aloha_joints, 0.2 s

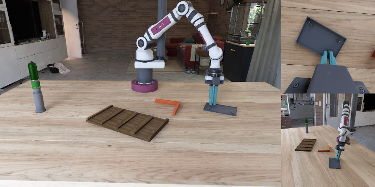R joints -57 47 99 -26 35 64, 274 352 17, 17 -1 -98, -2 -100 0, 6. Camera 1231 17 410, -94 -3 -34, -3 100 0
[-0.988, 0.825, 1.721, -0.454, 0.609, 1.111, 0.08]

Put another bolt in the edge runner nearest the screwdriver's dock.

[-0.973, 0.771, 1.730, -0.455, 0.675, 1.033, 0.07]
